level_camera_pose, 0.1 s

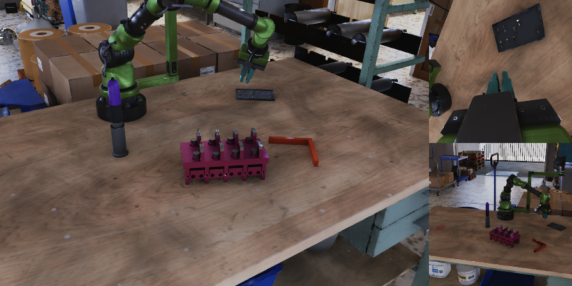R 118 514 1366, -20 90 40, 96 25 -10, 10. Camera 631, 1 49 87, 100 -2 0
R529628591480590540596525490010

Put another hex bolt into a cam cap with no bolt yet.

R530633604484586549598521495010
